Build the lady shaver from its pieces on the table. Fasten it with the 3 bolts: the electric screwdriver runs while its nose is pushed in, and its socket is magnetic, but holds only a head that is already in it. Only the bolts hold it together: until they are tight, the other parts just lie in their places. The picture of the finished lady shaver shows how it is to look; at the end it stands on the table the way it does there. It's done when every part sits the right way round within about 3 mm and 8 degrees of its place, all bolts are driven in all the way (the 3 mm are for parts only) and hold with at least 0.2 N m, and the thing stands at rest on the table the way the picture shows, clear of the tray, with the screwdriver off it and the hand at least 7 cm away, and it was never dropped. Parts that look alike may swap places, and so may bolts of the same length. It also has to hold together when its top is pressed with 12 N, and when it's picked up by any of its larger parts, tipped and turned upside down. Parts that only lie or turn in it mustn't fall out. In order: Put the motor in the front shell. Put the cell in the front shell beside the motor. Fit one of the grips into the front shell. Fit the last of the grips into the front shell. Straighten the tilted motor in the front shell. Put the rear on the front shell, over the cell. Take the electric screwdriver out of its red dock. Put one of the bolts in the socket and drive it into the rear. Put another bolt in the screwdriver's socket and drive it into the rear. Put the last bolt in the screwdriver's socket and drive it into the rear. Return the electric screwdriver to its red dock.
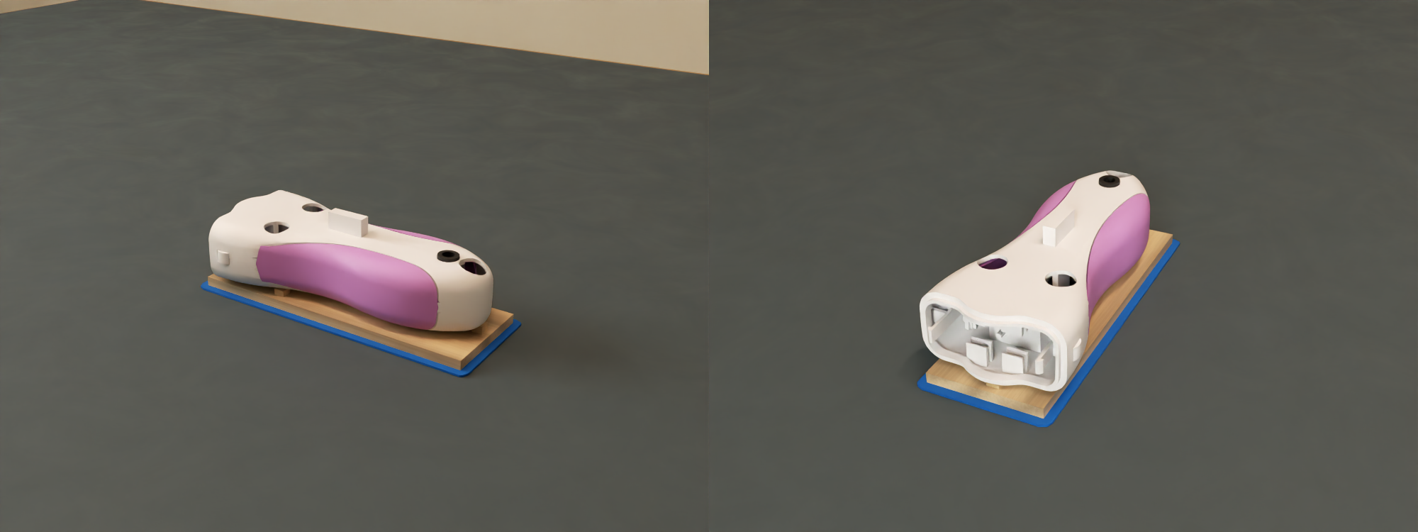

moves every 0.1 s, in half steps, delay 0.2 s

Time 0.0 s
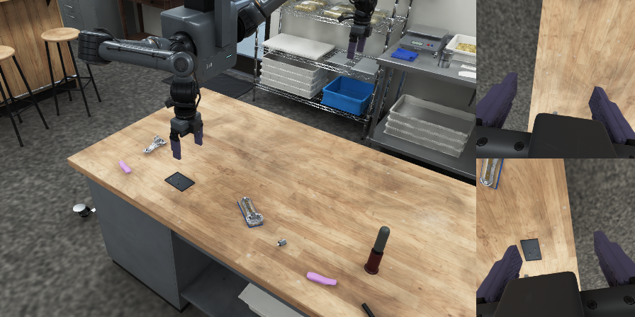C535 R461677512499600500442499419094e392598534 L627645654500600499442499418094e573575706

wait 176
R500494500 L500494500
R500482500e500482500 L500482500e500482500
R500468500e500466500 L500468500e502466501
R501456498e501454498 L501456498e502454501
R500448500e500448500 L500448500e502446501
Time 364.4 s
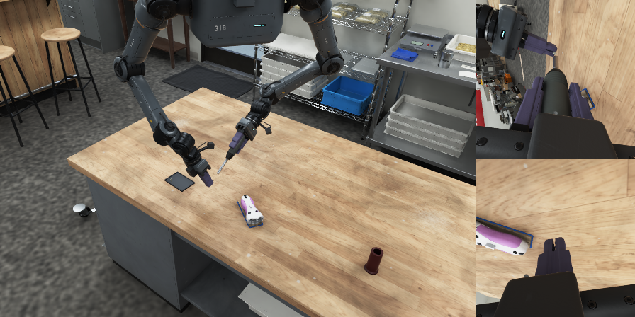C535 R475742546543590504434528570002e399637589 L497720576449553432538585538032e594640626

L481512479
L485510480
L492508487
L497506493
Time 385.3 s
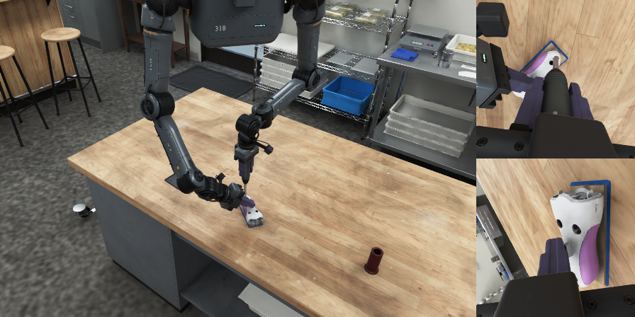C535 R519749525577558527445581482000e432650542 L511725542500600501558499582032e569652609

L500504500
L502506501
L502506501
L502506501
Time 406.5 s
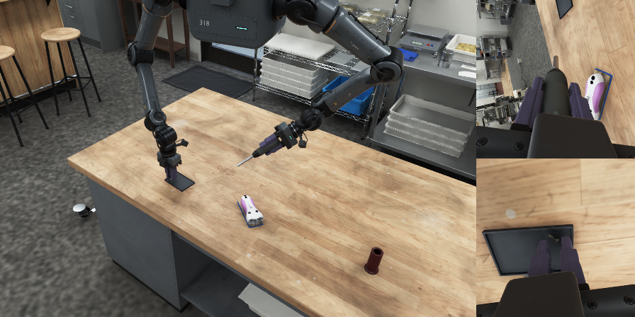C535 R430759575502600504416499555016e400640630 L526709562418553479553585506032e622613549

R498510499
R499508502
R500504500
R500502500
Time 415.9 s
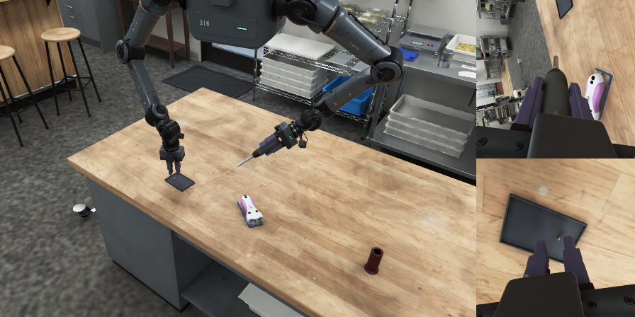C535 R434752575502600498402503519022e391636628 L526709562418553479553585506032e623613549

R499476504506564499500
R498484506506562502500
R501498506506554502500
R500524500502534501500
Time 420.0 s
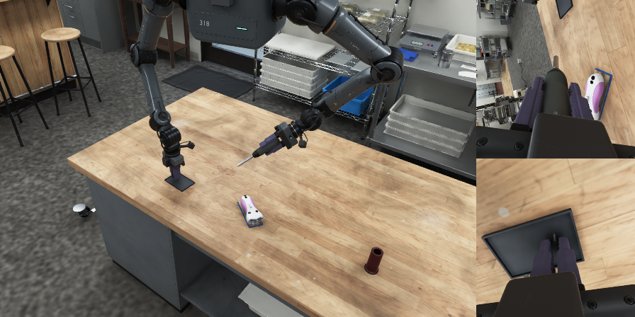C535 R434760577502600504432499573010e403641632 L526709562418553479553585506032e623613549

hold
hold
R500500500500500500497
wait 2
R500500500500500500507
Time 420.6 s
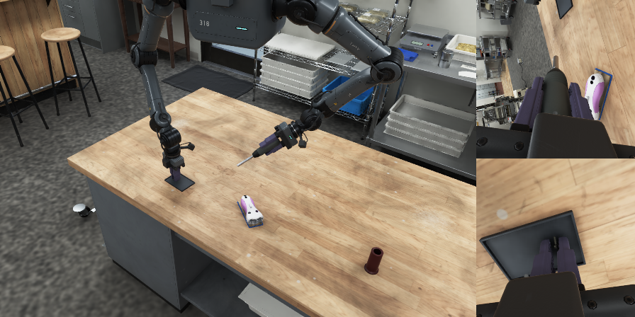C535 R434762577502600503432499573010e403642631 L526709562418553479553585506032e623613549

R500502500500500500497
hold
hold
R500502500500500500507
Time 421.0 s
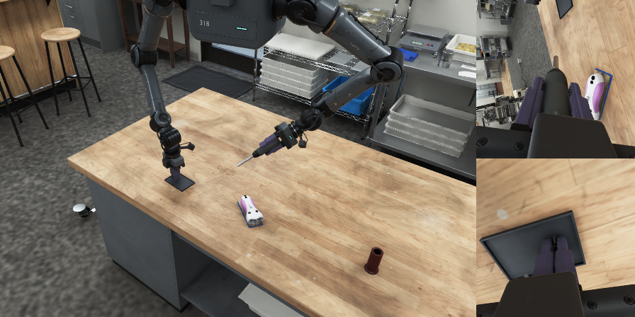C535 R434762577502600503432499573007e403642631 L526709562418553479553585506032e623613549

hold
hold
hold
hold
hold
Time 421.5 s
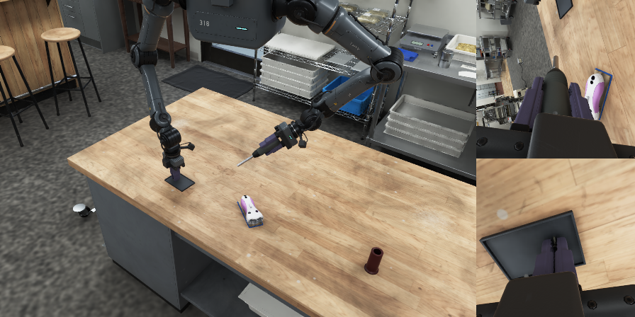C535 R434762577502600503432499573006e403642631 L526709562418553479553585506032e623613549

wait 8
R502496501
R503486502
R505488503
R507498507
R509506509
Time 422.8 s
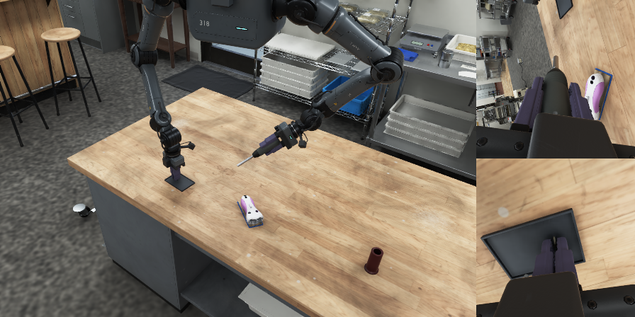C535 R435760577502600503432499573007e403641632 L526709562418553479553585506032e623613549

R505510506500500500515
R500510500500500500503
hold
R501494498
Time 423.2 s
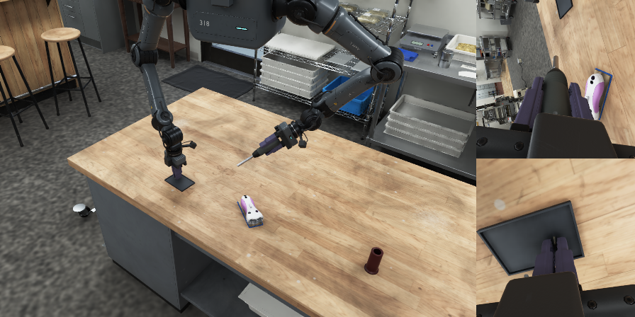C535 R436761579502600503432499573007e404641632 L526709562418553479553585506032e623613549

R500484497500500500511
R493482493496500502500
R483484486493500507500
R483488486494500508500
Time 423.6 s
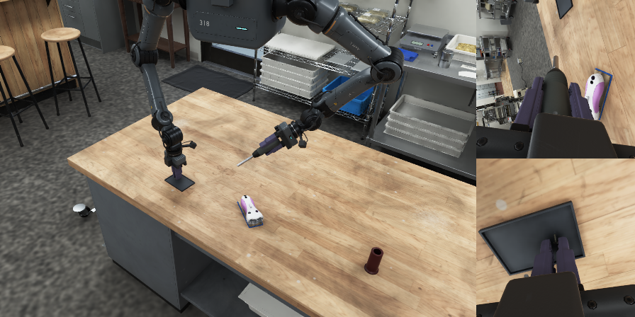C535 R436760578502600503432499573009e403641633 L526709562418553479553585506032e623613549

R485492487493500507500
R489494492
hold
hold
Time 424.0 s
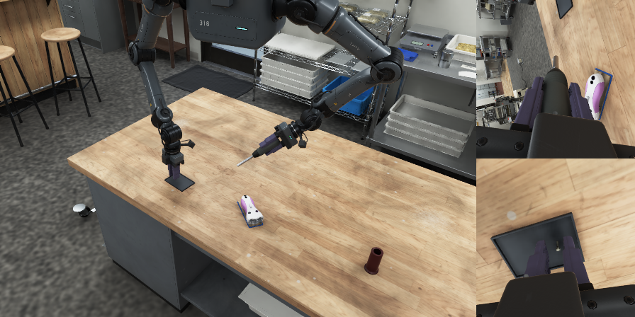C535 R433757575497600498432500573022e401639633 L526709562418553479553585506032e623613549

hold
hold
hold
hold
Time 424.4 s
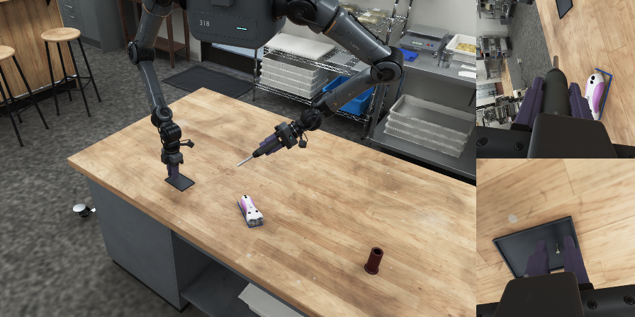C535 R432757575497600497432500573022e400639633 L526709562418553479553585506032e623613549

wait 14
R500502500499502502486
R500506500499504502500
R501508498500504500500
hold
R498504499
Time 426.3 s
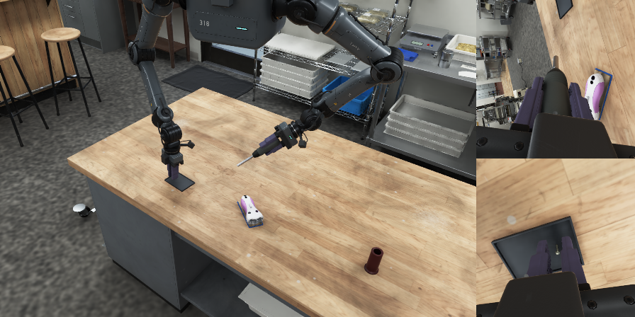C535 R432758575496600497433500574010e401639633 L526709562418553479553585506032e623613549

R499510502
R500514500
R500514500
R500510500
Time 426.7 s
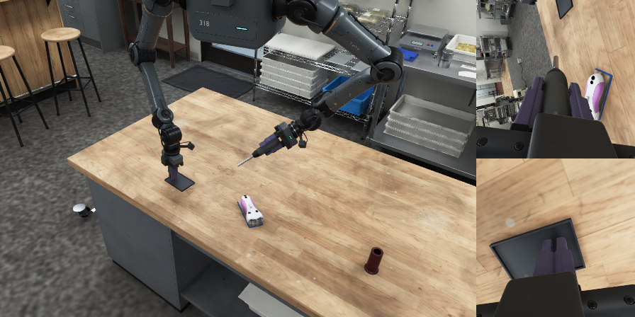C535 R432759575496600497433500575005e402640633 L526709562418553479553585506032e623613549

R500508500
R500506500
hold
R500502500500500500495
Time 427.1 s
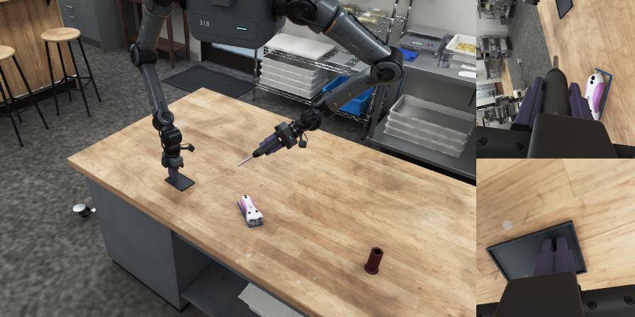C535 R432762575496600497433500575005e403641632 L526709562418553479553585506032e623613549

hold
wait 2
R500502500
hold
hold
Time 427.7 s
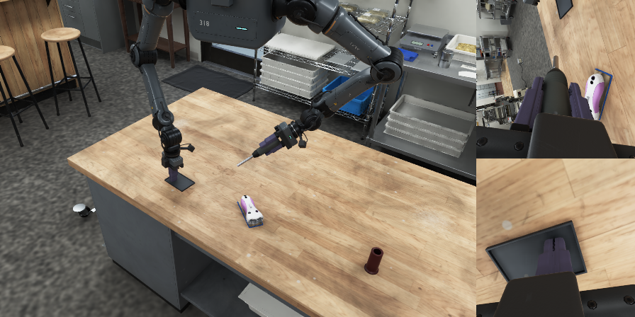C535 R432762575496600497433500575001e403641632 L526709562418553479553585506032e623613549

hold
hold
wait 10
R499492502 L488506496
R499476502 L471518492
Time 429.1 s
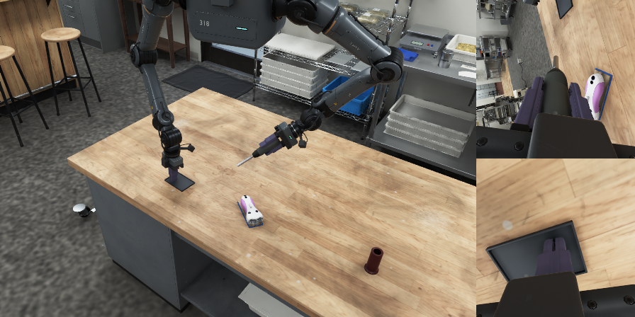C535 R432762575497600497433500575002e403641632 L526709562418553479553585506032e623613549

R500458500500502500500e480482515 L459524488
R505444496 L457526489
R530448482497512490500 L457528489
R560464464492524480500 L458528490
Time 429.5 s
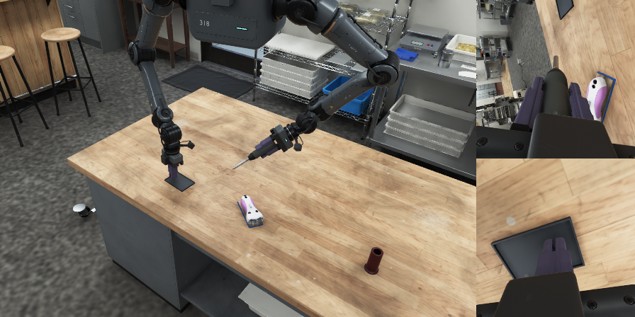C535 R432756575496600497434500575003e400639634 L521713561418553479553585506032e620617550

R582476451491532474500 L465524490
R588482442491534471500e553524498 L474518491
R589484441492534470500 L485510494
R587486440494534471500
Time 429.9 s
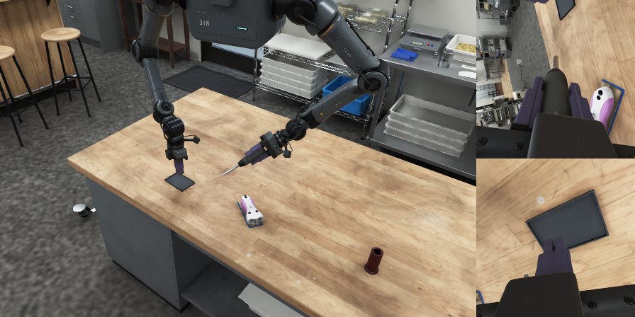C535 R443747568508599492447511584002e405639638 L512719558418553479553585506032e614624552

R586486446495534472500
R577486451497532473500e553516488
R560488461496524478500
R540492467497518483500
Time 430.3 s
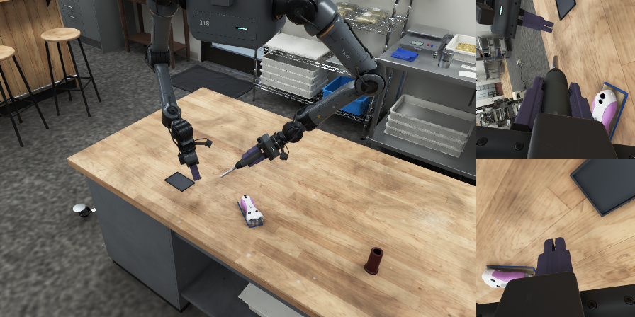C535 R463744555527595483475524594002e419645636 L510720557418553479553585506032e613626552

R524498483500510490500
L500498500
R500500500
hold
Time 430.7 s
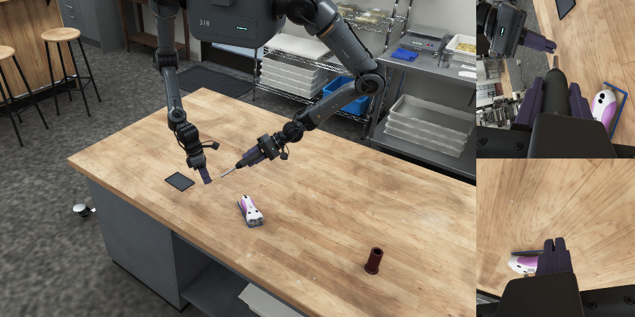C535 R473743549536590477492527596002e426647634 L510720557418553479553585506032e613626552

R500500500
hold
hold
hold
hold
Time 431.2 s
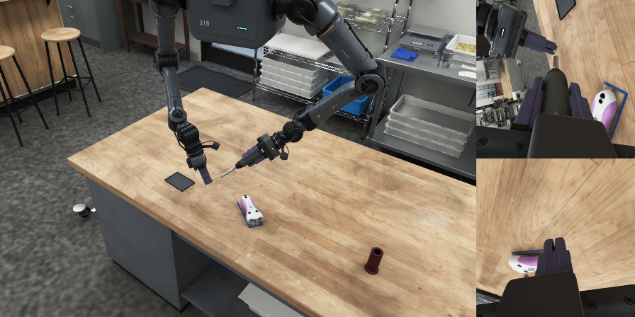C535 R473743549536590477492527596002e426647634 L510720557418553479553585506032e613626552

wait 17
L497500500
L486506500
L474510499
L469512495
L472510495
L481506496
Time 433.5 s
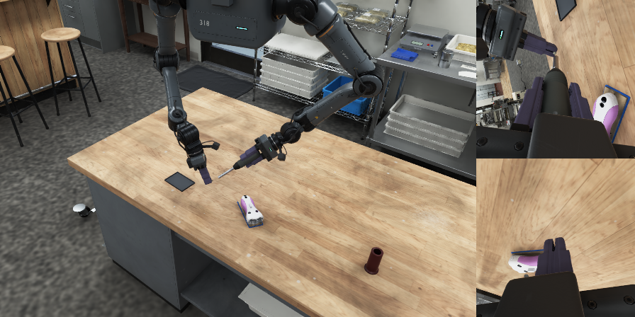C535 R473743549536591477492527596002e426647634 L507722557418553479553585506032e611628553

R500498500 L491504499
L494504498
L494502498
hold
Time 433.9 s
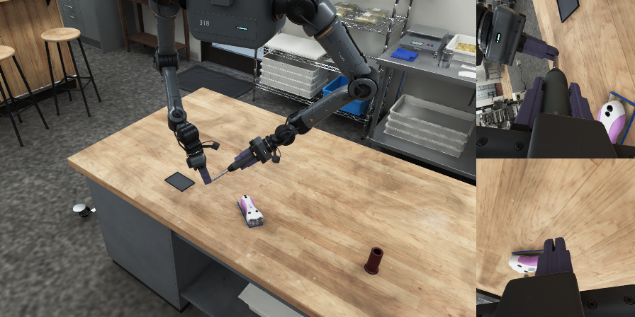C535 R473742549536590477492527596002e426647634 L502724557418553479553585506032e608631553

hold
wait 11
L498500499
L496500495
L496498492
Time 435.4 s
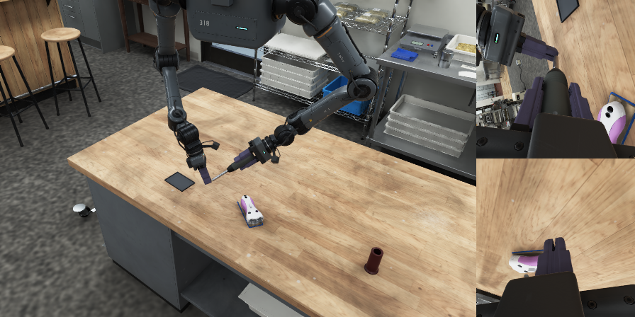C535 R473742549536591477492527596002e426647634 L501724556418553479553585506032e607631553

hold
L497498498
L496498499
L496498502505494503500
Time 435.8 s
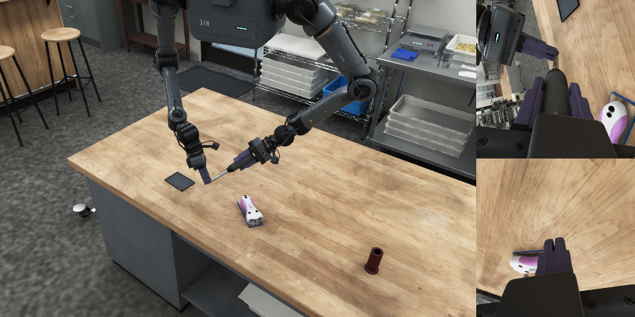C535 R473742548536591477492527596002e426647634 L501724556418553480553585506032e607631552

L497498500515488506500
L500500500523486509500
L503504500526484509500
L503504500526482509500
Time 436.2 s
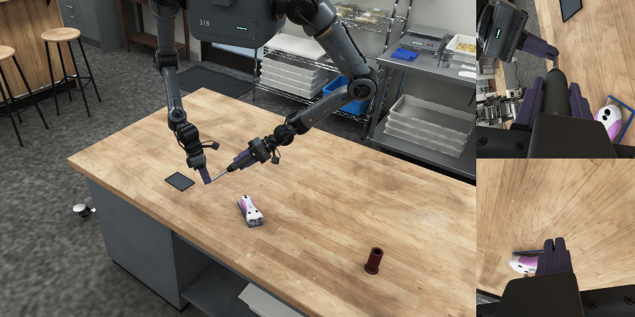C535 R473742549536591477492527596002e426647634 L501724556418553479551585516032e607631554

L501502498527482507500
L500500497525484506500
L500498497525484506500
L498498499525482506500
